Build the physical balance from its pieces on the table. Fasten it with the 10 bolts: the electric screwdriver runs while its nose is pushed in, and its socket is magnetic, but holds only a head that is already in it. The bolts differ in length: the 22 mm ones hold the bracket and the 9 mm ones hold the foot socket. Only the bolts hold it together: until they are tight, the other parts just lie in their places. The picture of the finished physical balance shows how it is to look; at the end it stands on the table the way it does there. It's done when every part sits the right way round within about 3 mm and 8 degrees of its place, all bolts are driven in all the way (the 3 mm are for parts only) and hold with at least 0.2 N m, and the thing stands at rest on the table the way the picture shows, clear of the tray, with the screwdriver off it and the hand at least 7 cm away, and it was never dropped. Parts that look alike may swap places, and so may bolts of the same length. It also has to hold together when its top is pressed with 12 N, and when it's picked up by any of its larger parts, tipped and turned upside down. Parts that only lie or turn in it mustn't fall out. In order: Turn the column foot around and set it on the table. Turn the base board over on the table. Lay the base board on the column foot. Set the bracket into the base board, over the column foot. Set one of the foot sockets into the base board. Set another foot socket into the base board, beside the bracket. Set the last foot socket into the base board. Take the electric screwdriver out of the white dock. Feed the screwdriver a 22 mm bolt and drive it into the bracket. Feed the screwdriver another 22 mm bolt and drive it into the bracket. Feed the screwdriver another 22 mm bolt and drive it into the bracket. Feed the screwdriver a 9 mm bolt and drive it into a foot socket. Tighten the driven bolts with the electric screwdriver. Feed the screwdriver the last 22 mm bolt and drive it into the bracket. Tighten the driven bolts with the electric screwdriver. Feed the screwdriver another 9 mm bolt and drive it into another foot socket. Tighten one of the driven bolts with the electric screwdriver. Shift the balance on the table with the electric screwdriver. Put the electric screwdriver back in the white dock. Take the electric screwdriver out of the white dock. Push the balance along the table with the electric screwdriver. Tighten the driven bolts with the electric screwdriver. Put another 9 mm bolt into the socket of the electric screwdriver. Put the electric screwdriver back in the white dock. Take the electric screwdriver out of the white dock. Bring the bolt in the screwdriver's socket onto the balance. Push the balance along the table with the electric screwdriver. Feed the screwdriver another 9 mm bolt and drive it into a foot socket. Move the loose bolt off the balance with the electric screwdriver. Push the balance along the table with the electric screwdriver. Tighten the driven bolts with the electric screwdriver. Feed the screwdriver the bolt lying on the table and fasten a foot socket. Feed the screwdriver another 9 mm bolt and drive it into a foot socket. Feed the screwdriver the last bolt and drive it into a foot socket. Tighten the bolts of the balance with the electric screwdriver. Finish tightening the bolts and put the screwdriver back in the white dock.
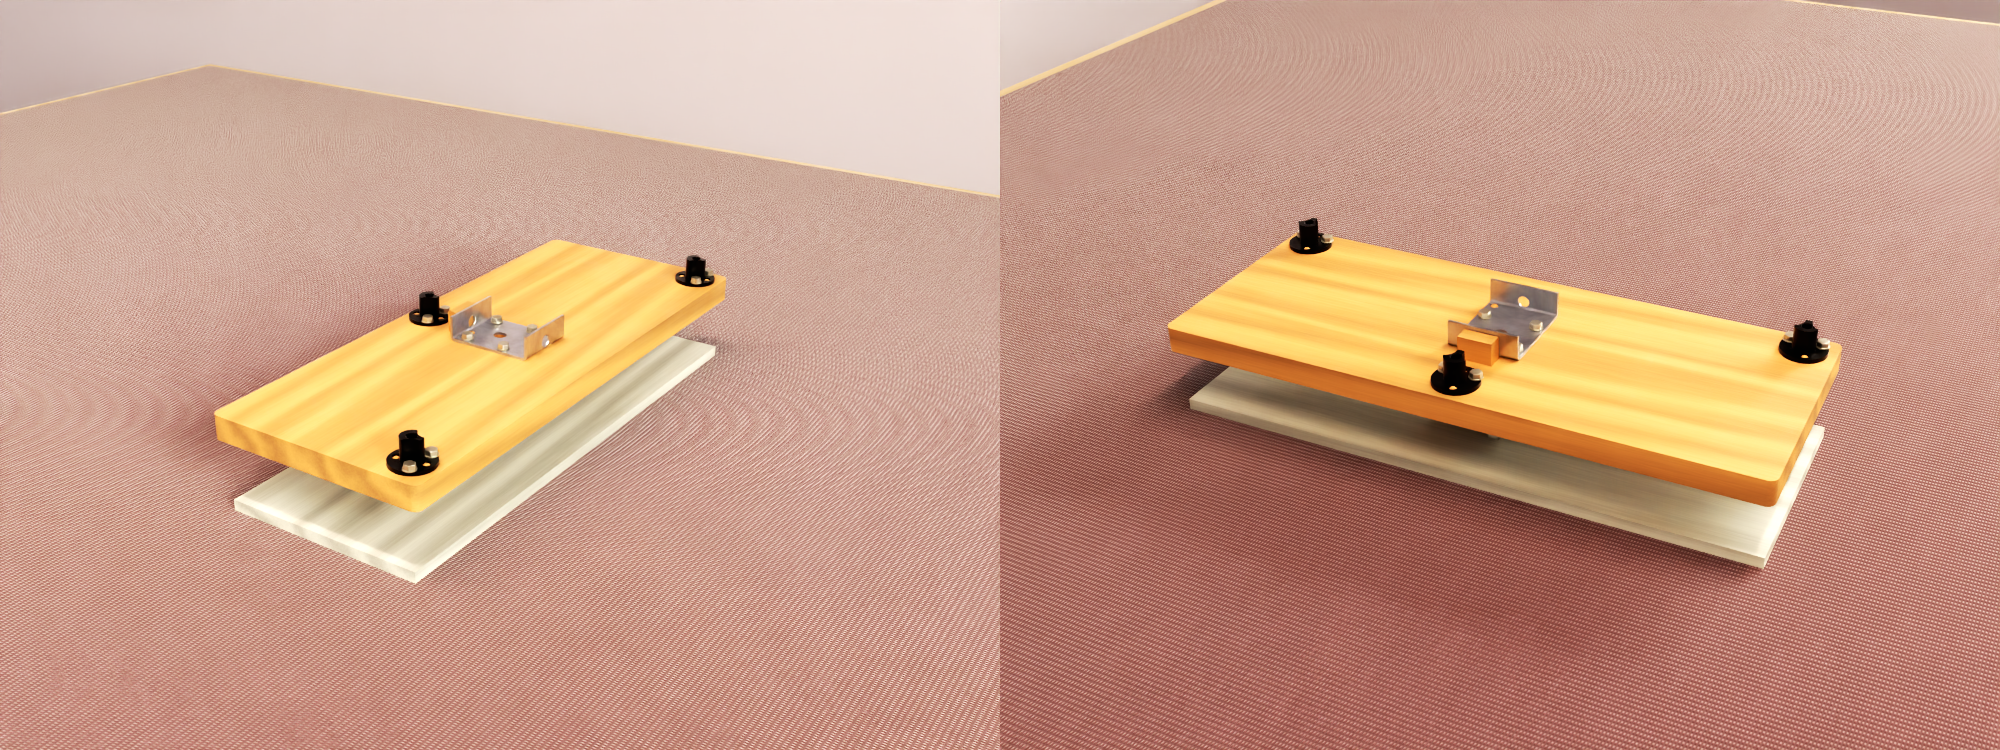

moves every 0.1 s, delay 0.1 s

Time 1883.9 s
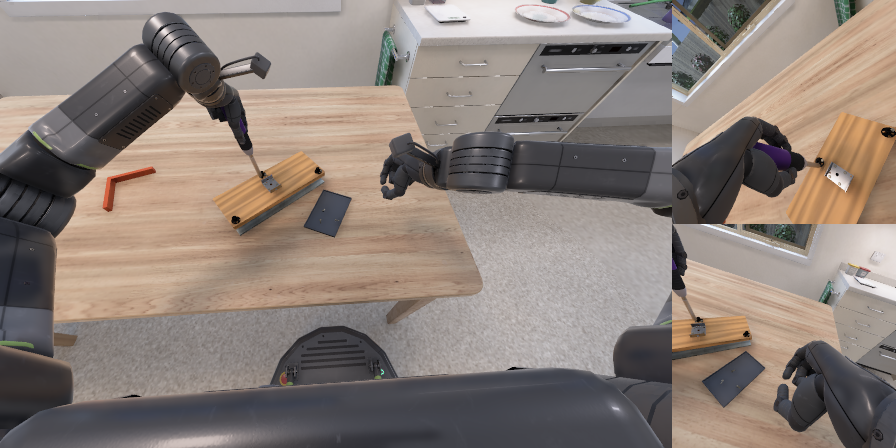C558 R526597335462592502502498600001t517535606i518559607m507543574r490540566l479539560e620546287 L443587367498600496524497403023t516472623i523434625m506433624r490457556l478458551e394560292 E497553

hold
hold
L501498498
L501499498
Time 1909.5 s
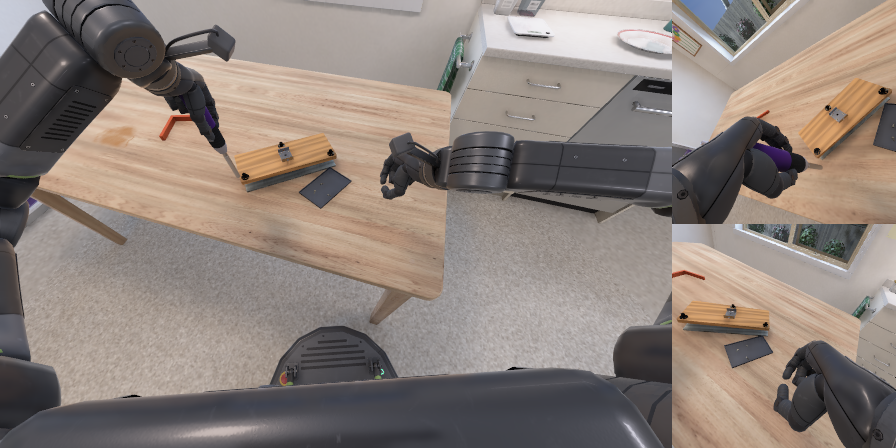C556 R526597335462592503503498600001t517535606i518559607m507543574r490540566l479539560e620547287 L437572353495600503523505403023t516474624i524436625m507436625r490457557l478458551e386558288 E497553

L511509507523512501500
L511513508525513501500e483519475
L509516509526513501500
L507518510526514501500
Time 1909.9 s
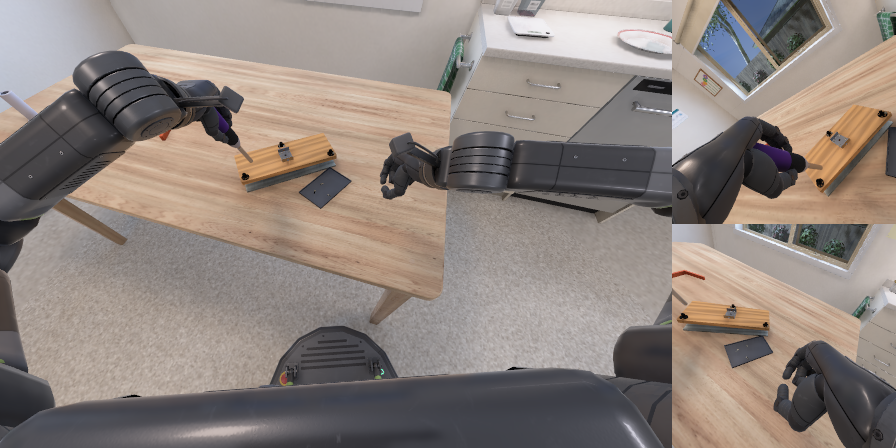C556 R526597335462592503503498600001t517535606i518559607m507543574r490540566l479539560e620547287 L441576358496593536506536407023t516474624i524436625m507436625r490457557l478458551e380565280 E497553

L507519510525512501500
L508519507523510501500
L511519502520506501500
L514517495516501501500
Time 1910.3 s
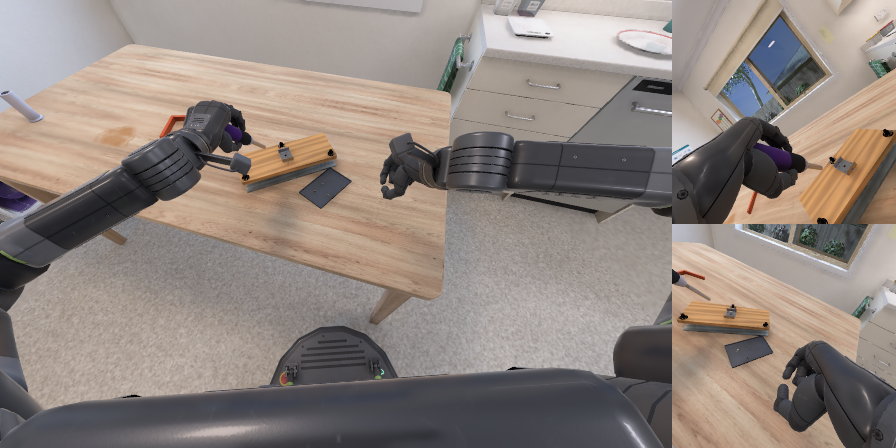C556 R526597336462592503503498600001t517535606i518559607m507543574r490540566l479539560e620547287 L445584363503576564492564424022t516474624i524436625m507436625r490457557l478458551e376574270 E497553

L519513487513496501500
L523510480510491501500m499510496e519530508
L526508475507488501500
L528506473506487501500
